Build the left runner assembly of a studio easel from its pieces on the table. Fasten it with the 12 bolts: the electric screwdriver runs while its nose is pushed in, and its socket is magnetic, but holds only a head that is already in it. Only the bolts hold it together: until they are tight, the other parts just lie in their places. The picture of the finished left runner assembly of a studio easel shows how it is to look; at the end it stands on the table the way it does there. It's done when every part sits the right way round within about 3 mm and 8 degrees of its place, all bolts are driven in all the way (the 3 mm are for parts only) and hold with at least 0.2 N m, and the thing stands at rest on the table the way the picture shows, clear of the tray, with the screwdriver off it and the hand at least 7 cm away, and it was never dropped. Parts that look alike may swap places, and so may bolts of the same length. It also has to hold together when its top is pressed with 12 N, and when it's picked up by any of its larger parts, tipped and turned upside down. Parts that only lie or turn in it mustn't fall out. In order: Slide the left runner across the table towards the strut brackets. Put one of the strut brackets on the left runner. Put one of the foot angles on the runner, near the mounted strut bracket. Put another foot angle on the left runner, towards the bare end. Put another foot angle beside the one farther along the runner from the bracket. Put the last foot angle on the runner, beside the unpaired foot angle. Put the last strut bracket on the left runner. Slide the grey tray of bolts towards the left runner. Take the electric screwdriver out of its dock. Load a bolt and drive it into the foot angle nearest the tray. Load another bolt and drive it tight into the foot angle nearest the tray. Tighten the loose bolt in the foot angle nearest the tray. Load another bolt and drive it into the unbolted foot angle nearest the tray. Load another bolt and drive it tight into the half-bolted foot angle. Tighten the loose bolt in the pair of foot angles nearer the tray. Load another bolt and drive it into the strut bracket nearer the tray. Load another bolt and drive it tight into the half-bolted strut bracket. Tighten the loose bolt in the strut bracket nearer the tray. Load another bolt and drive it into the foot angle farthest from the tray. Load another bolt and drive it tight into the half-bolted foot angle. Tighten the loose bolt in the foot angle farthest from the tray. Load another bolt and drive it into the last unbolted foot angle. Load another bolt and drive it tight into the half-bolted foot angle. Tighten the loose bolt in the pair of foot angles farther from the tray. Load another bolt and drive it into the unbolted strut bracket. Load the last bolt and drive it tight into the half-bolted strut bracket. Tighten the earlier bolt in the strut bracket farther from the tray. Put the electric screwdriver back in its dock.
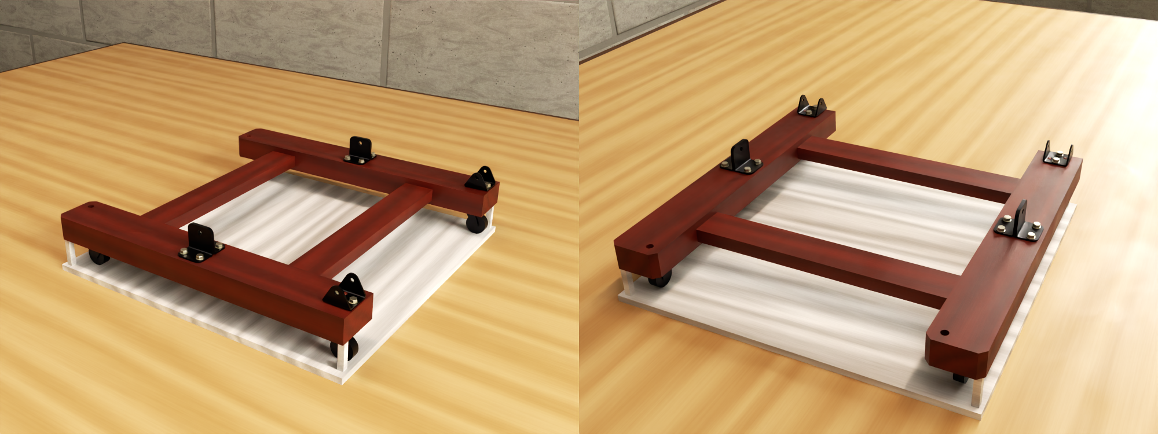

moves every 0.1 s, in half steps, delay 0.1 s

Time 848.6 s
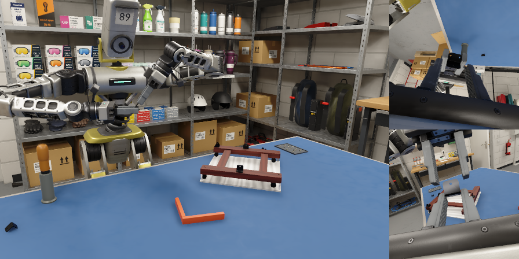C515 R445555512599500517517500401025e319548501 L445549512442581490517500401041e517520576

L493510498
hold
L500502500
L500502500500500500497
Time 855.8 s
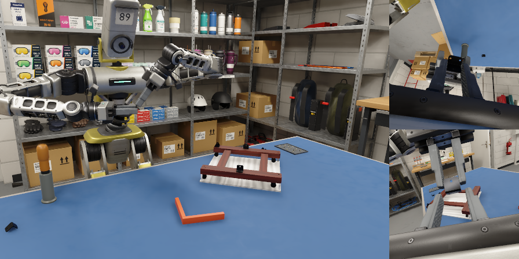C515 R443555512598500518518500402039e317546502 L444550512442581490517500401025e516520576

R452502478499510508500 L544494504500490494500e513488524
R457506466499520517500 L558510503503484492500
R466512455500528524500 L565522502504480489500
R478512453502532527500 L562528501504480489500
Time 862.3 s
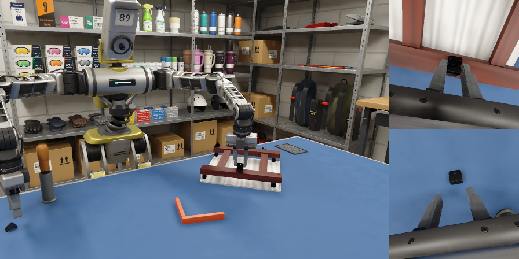C515 R368616437501600500434500575043e331536493 L541611514502600506597500474025e520538578

hold
hold
hold
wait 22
L503500500
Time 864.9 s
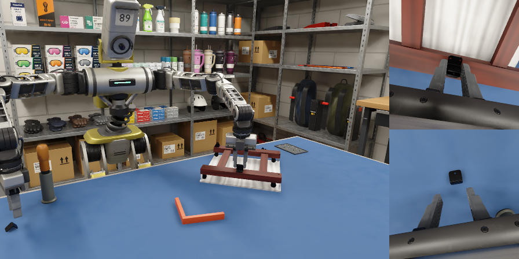C515 R368616437501600500434500575043e331536493 L540611514502600506597500474025e520538578

L504500502
hold
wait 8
L498500501
hold
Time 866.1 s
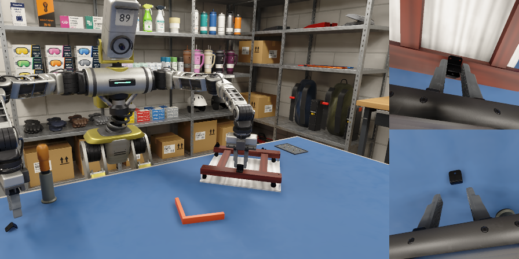C515 R368616437501600500434500575043e331536493 L541611514502600506597500474025e520538578

hold
hold
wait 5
L500500500500500500512
hold
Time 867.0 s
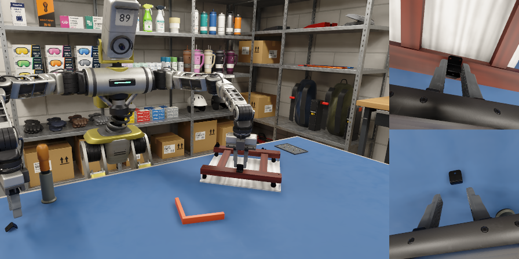C515 R368616437501600500434500575043e331536493 L541611515502600506597500474025e520538578

hold
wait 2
L500494500
L498486501500498500500
L498478501500490500500
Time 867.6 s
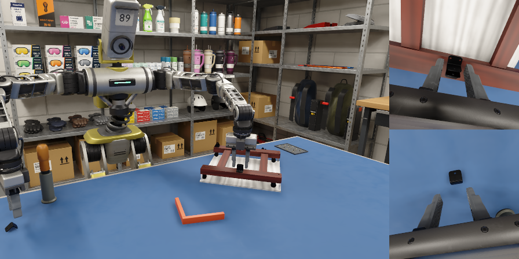C515 R368616437501600500434500575043e331536493 L541611515502600506597500474037e520538578

L500476500500480500503
L499480498498462501500
L499486496497446500497
L498492494497432500500e497490497
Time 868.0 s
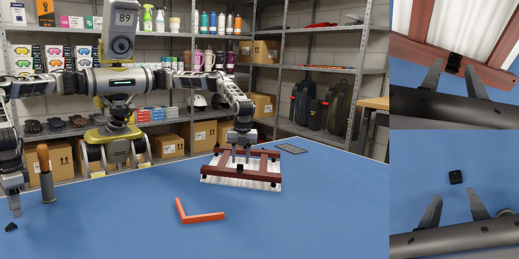C515 R368616437501600500434500575043e331536493 L541606515500600506600500491040e521536579

L499498493497424500497
L499500493496420498500
L498500494496420498500
L498502494497420497500
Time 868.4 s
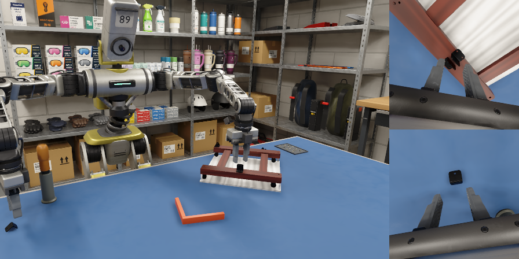C515 R368616437500600500434500575043e330537494 L540605513499600503589500545033e520535579

L498502494497422497497e499492498
Re503494497 L499500496499428498507
L500498497499436498500e500494500
L500500497499454498500
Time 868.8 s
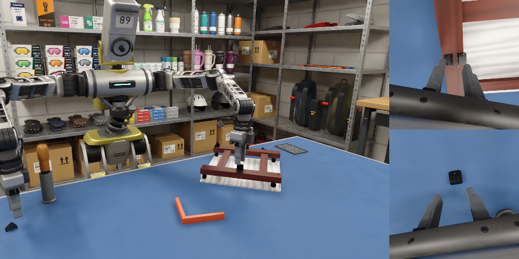C515 R368616437500600500434500575043e330537494 L540605512500600501549499587030e520533579

L503504500500472500500
L502498499499488498500
hold
L500500500500500500500
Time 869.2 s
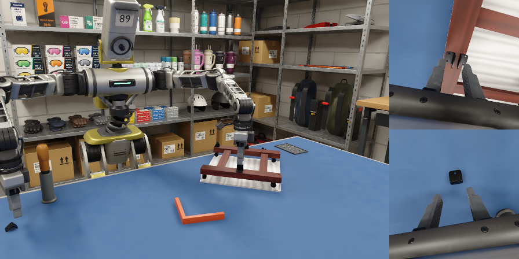C515 R368616437500600500434500575043e331537493 L540606512501600500526500597030e521533579

hold
hold
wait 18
L500502500
L500508500
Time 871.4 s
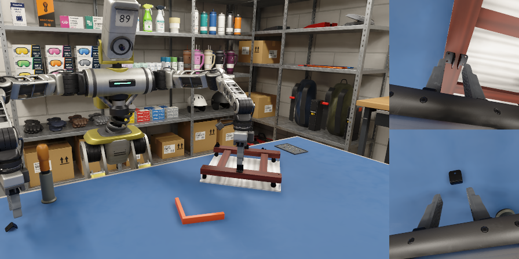C515 R368616437501600500434500575043e331537493 L540606512501600500526500597030e521533579

L500516500
L499522498
L499526498
L500524500499500498500
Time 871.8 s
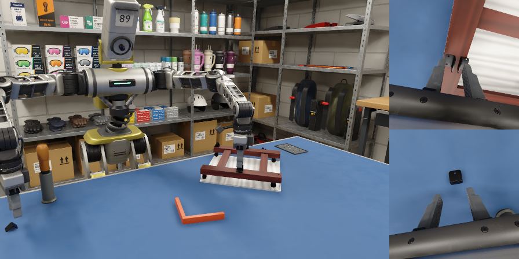C515 R368616437501600500434500575043e331537493 L540610512501600500526500596030e520535579

L498518501
L500510503
L500504500
hold
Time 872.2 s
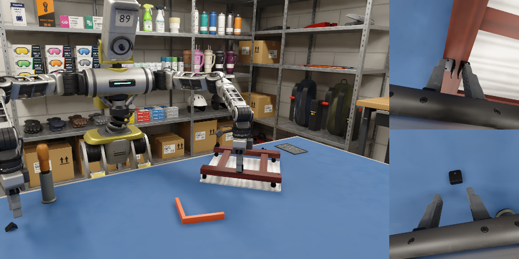C515 R368616437501600500434500575043e331537493 L540613512501600500526500597030e520537579

L500500500500500500497
hold
L500500500500500500497
hold
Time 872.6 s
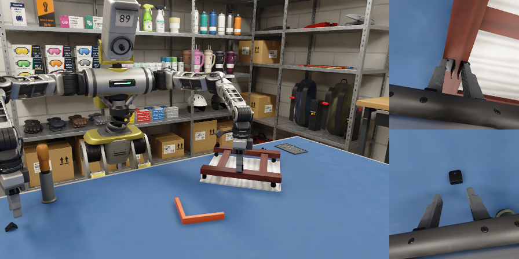C515 R368616437501600500434500575043e331537493 L540613512501600500526500597024e520537579

L500500500500500500497
hold
L500500500500500500497
hold
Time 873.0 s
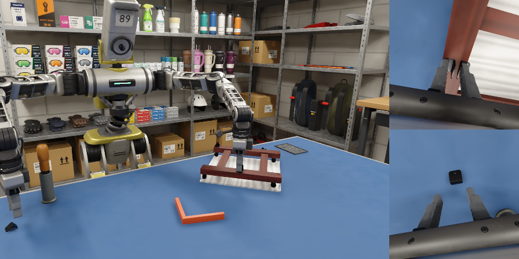C515 R368616437501600500434500575043e331537493 L540613512501600500526500597018e520537579

L500500500500500500497
hold
L500500500500500500497
hold
